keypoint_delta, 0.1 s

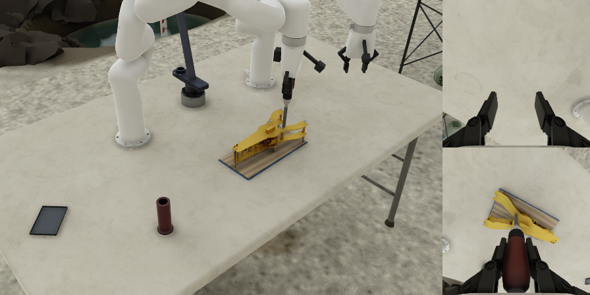R 233 758 1352, 0 100 0, -33 0 -94, 31. L 530 829 1625, 0 100 0, -100 0 -1, 60. Camera 1020, 1 60 80, 100 -2 0

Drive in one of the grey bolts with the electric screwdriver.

R500500500490500471510500529 L500500500
